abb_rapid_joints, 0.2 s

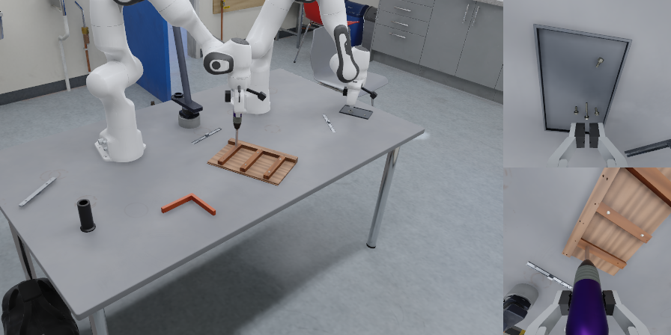R joints 25 -2 29 145 1 37 2, 325 9 186, 0 0 -100, 78 -63 0, 35. L joints -34 23 -10 141 14 17 -28, 384 705 45, 0 0 -100, 48 -88 0, 5. Camera 1582 -1088 986, -61 58 -54, 67 74 4
T_ROB_R: MoveAbsJ [25.5,-2.0,29.0,144.9,1.5,37.5,1.9], vmax, fine, tool0;
T_ROB_R: g_MoveTo 34.6;
T_ROB_L: MoveAbsJ [-33.9,22.6,-10.5,141.0,14.1,17.1,-28.2], vmax, fine, tool0;
T_ROB_L: g_MoveTo 4.9;

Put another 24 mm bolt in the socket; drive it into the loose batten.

T_ROB_R: MoveAbsJ [25.5,-1.7,29.0,145.3,1.3,36.6,2.0], vmax, fine, tool0;
T_ROB_R: g_MoveTo 0.3;
T_ROB_L: g_MoveTo 7.5;
